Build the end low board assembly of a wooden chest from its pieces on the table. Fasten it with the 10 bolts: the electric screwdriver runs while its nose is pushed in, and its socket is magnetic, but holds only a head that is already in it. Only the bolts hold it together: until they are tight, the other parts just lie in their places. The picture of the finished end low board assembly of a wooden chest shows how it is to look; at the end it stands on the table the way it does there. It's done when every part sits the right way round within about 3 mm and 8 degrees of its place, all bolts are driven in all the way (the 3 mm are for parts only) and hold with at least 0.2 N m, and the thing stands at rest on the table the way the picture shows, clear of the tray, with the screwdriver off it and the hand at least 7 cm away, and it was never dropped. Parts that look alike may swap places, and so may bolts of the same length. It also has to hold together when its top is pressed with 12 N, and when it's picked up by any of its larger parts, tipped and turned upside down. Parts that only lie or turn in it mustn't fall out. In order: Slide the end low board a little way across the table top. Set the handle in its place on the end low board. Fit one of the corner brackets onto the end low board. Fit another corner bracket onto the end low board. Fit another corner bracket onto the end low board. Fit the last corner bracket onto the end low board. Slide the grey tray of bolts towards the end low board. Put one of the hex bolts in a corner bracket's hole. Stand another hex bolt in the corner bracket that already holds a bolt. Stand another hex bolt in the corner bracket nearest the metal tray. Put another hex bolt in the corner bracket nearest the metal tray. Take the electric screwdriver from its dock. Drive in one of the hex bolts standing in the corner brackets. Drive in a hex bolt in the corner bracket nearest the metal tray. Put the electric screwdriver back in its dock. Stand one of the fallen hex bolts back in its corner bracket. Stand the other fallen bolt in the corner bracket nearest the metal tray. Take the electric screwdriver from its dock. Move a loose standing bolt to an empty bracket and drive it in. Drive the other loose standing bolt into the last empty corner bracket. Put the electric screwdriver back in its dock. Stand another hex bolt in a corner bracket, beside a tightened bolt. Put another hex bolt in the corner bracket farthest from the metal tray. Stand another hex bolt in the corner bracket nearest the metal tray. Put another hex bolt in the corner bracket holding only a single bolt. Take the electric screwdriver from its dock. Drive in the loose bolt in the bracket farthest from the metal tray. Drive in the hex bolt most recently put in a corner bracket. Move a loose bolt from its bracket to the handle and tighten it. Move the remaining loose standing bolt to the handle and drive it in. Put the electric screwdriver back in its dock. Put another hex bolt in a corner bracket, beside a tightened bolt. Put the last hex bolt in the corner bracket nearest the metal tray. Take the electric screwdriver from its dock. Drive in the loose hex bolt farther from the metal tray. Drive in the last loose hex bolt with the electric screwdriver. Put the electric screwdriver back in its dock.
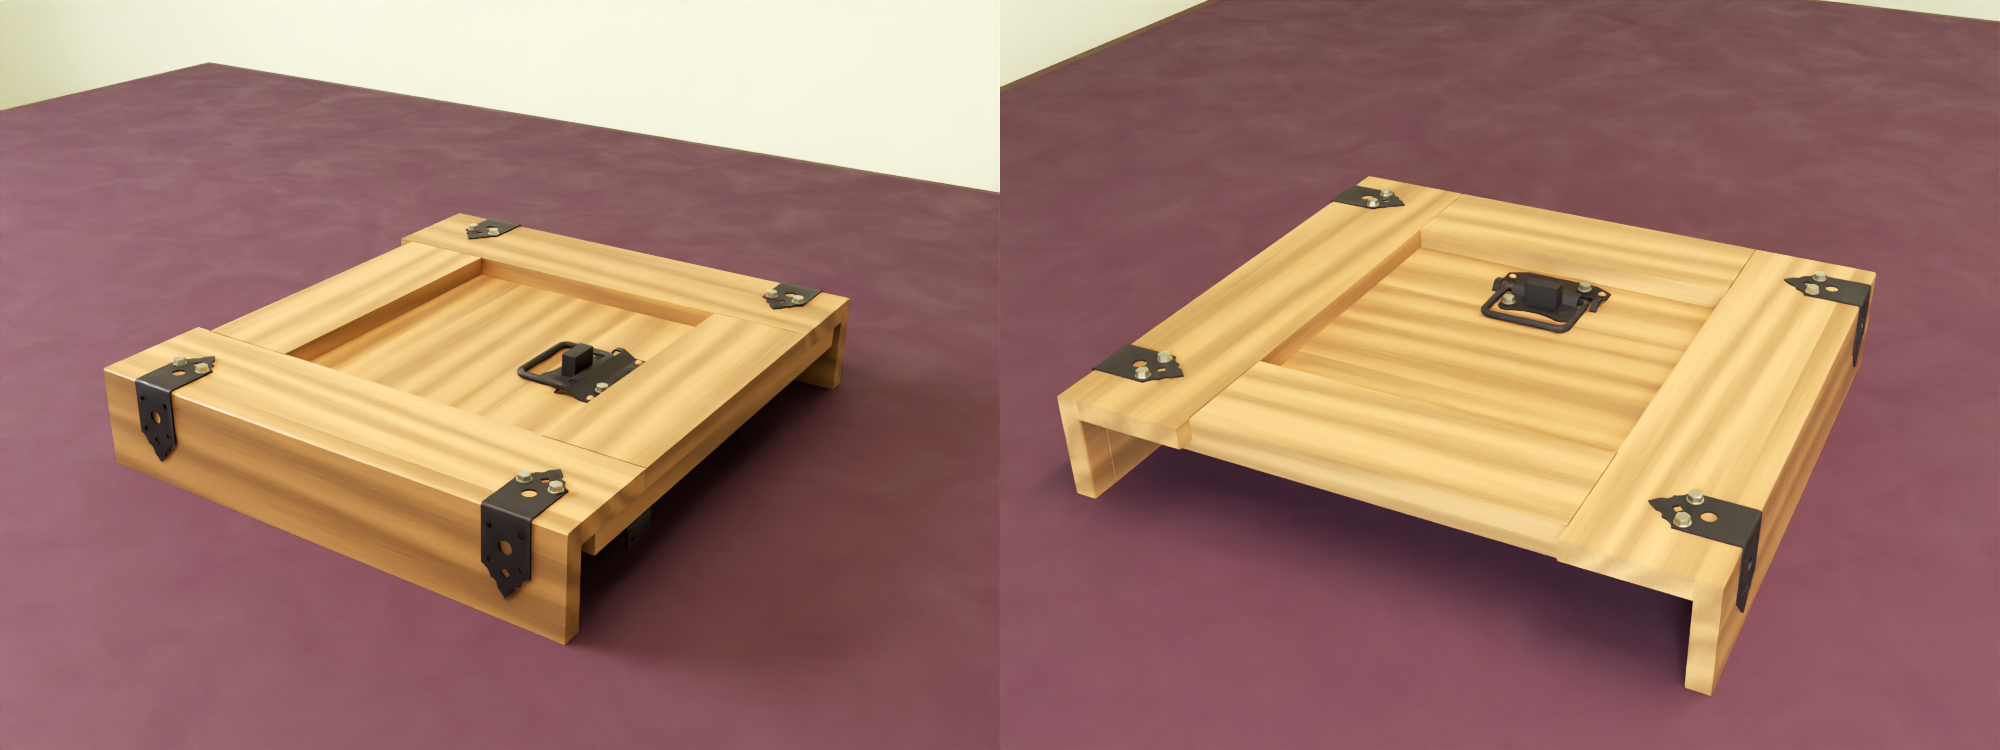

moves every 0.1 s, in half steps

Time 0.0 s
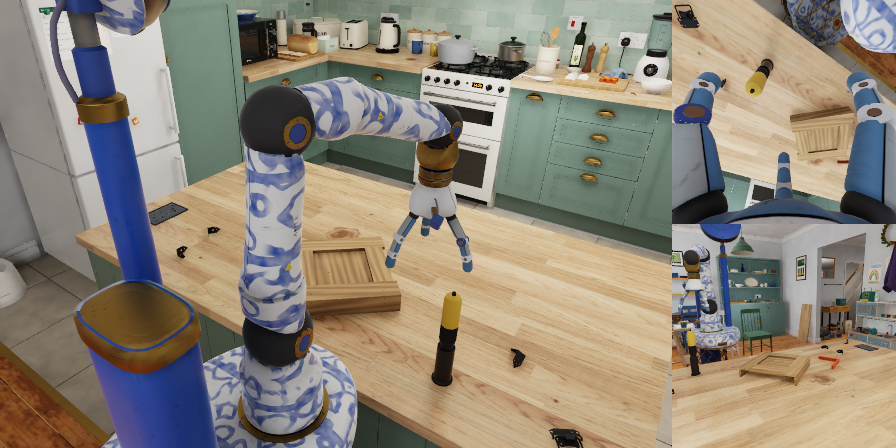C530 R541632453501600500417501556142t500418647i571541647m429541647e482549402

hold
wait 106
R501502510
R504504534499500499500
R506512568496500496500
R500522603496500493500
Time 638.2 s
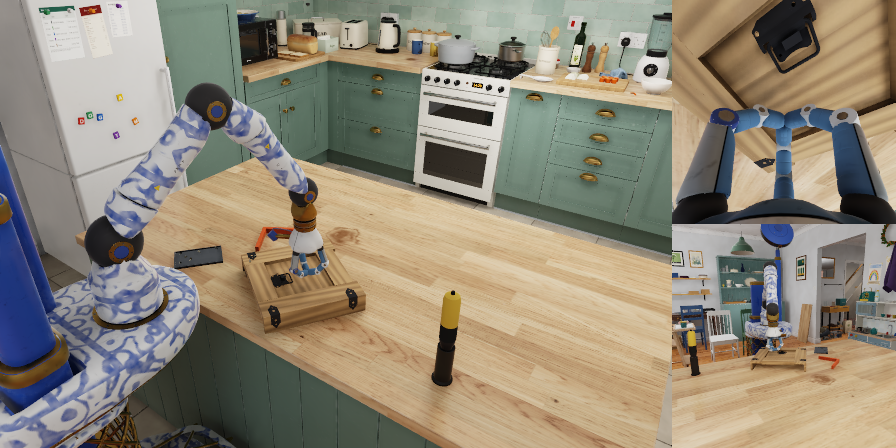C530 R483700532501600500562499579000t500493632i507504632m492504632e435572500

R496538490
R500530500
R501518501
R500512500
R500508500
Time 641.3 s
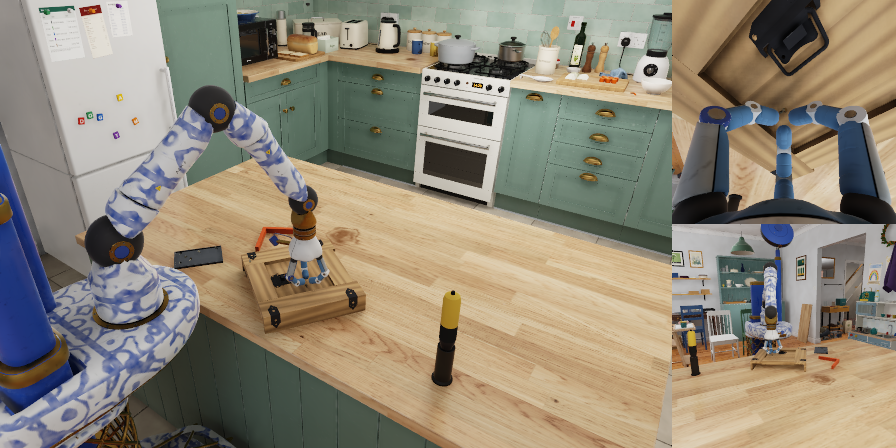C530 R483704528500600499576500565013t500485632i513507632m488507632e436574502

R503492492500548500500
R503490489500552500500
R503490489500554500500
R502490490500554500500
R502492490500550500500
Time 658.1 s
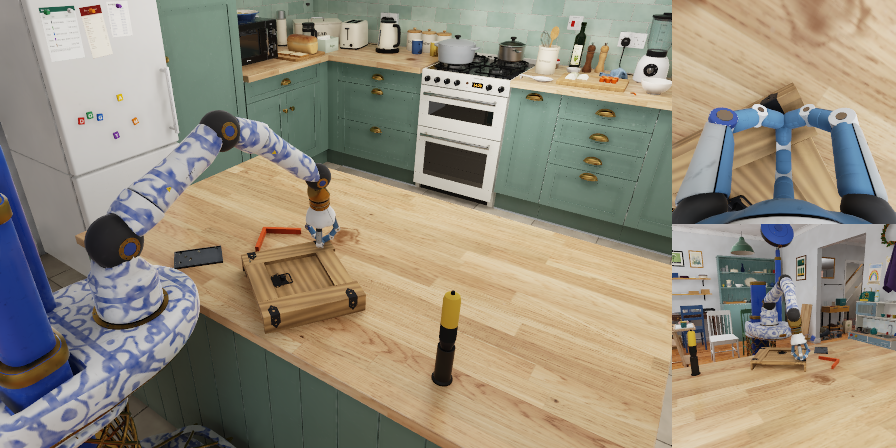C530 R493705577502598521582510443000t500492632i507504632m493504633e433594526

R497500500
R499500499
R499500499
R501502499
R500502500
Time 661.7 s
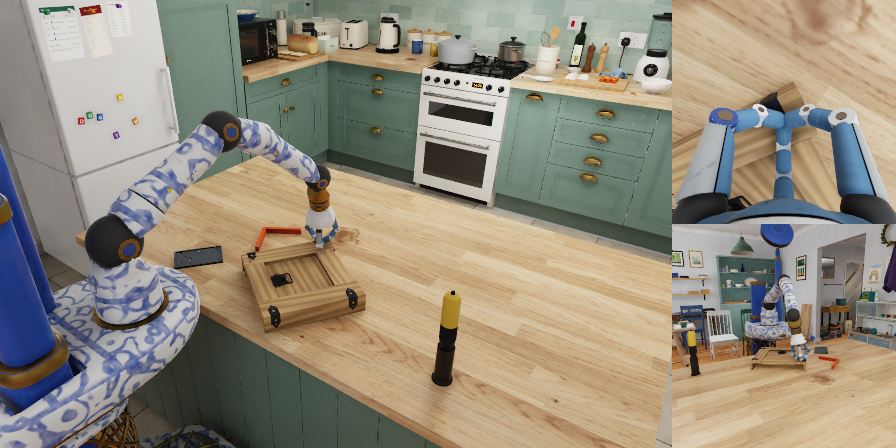C530 R493705576502598521582510443000t500492632i507503632m492504633e434594525

Rt500499500i501501500m499501500
Rt500498500i502501500m498501500
Rt500497500i503501500m497502500
Rt500496500i503502500m497502500
Rt500496500i504502500m496502500
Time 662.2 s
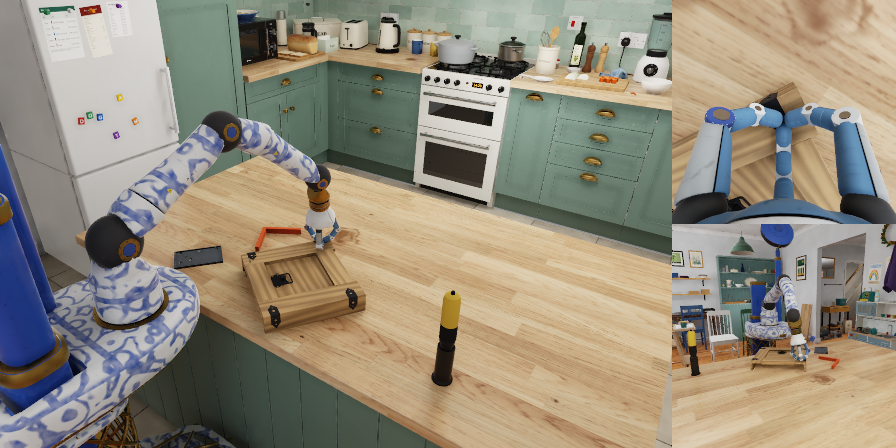C530 R493706576502598521582510443005t500489632i509505632m491505632e434594525

Rt500497500m496502501
Rm496502501
hold
Rm497502501
hold
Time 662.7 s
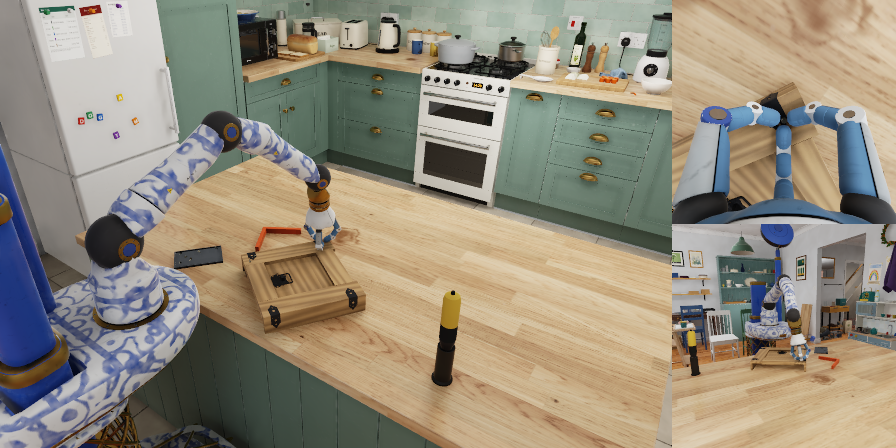C530 R493706576502598521582510443011t500486632i512506632m488507632e434594525

R500496500m497502502
R500490500
R500484497499500501500m499501501
R500482494496500501500i500501501m501499500
R499482490489500502500t500500501m502499499
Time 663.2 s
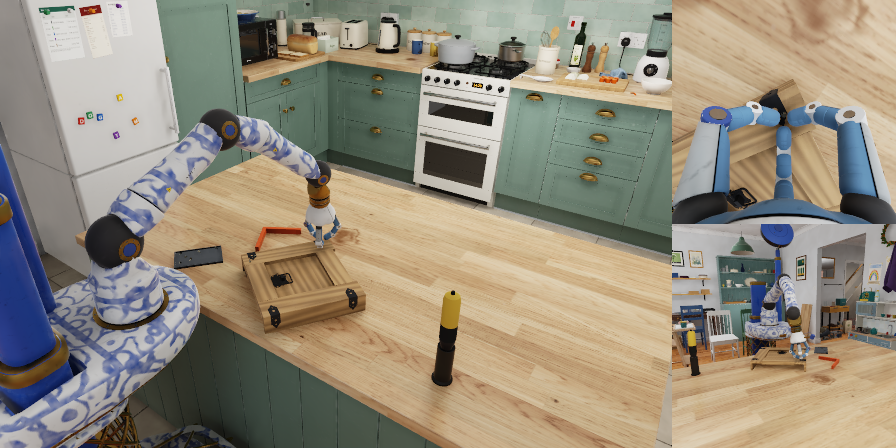C530 R493702576502598519582510443013t500486632i512507632m486508633e433593525

R498484483479500503500i501501501
R498486480474500502500
R498490480477500502500t500499500
R499494484483500502500
hold
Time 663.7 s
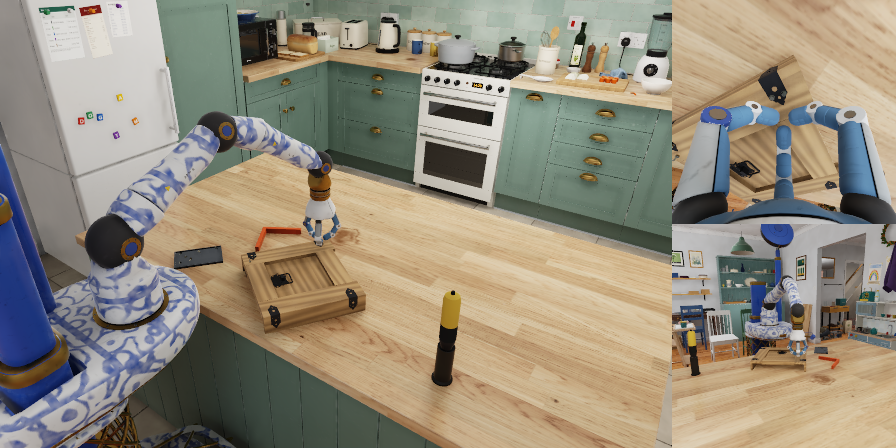C530 R492699570499600501581501442013t500485633i513507633m487507633e431596529

hold
hold
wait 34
R499498499
R490490495
R478482491
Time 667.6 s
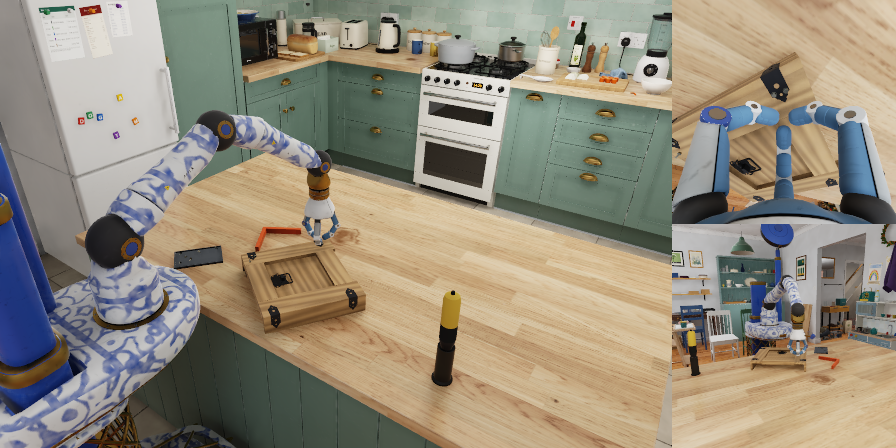C530 R491698569499600501581501442014t500485633i513507633m487507633e430595529

R455482479
R430492466
R417500460
R412502459
R412502459
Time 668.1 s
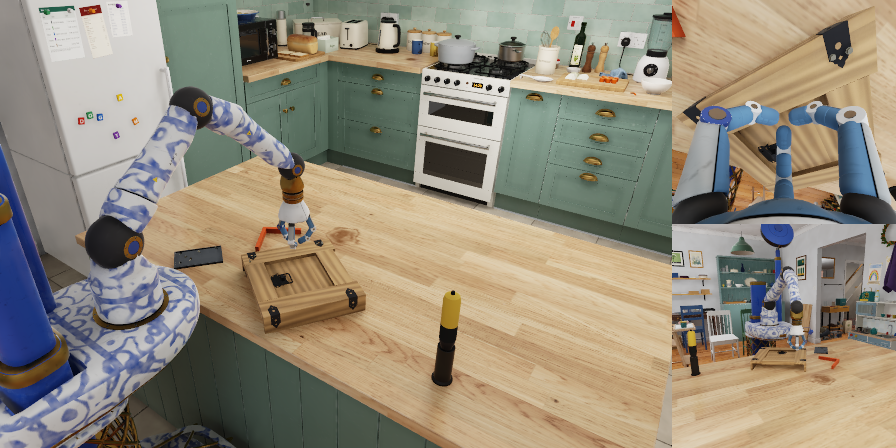C530 R474697561500600501582501442014t500485633i513507633m487507633e419580525

R414502460
R414502460
R414500460
R417500460
R422502463
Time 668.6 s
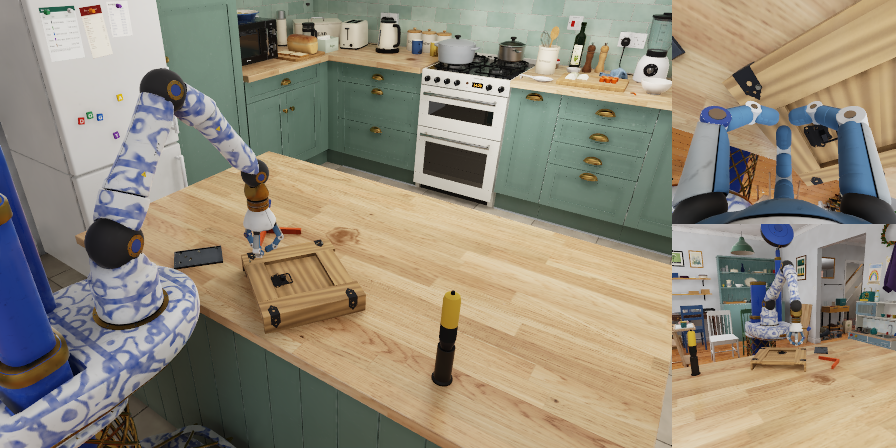C530 R449698549500600501581501442014t500485633i513507633m487507633e407569518

R437502471
R454500477
R474498486
hold
hold
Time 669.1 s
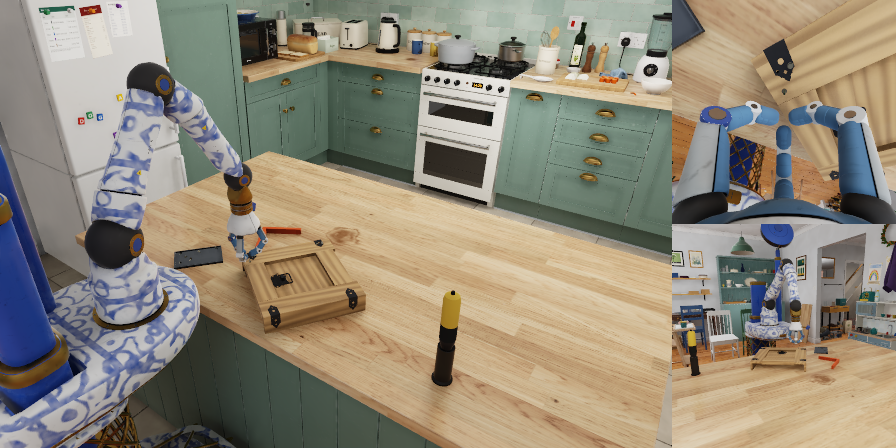C530 R440698545500600501582501442014t500485633i513507633m487507633e402565515

R500500500499500501500
hold
hold
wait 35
R501500501t500501500i499499500m501499500
R502512514500504500500t500502499i497498498m503498498
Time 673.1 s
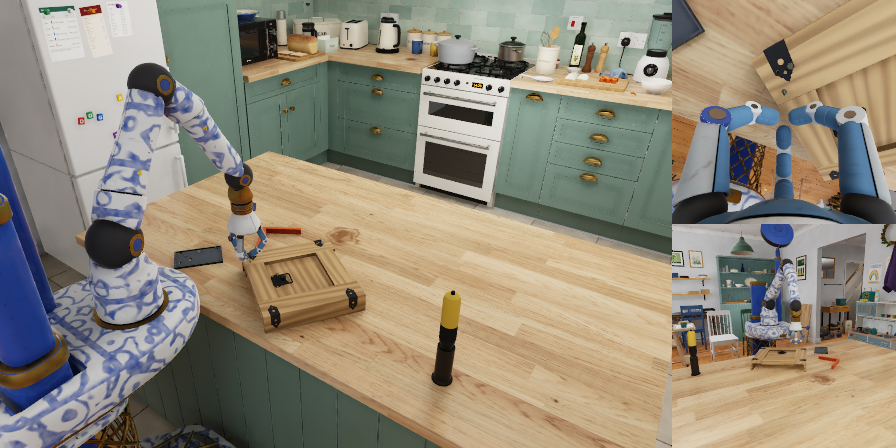C530 R440698545499600500582501442013t500485633i513507633m487507633e402566515

R502524526499510499500t500505497i494496496m507497496
R502526523499510499500t500507495i490495493m510495493
R502522514500506500500t500507496i492495494
R501516507t500497503i504502504m496502504
R500514503i505504504
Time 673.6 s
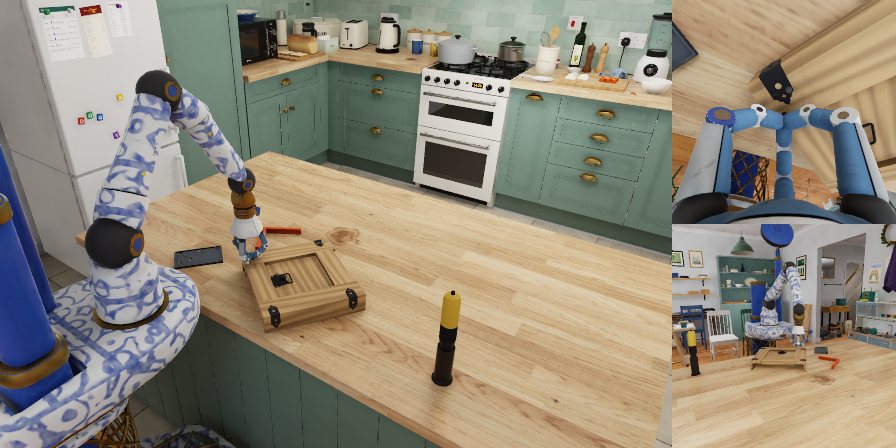C530 R440704550499600499578500437000t500491629i507503629m493504629e403571521

R499512501t500496503
R500512500m498501501
R500508500
hold
hold
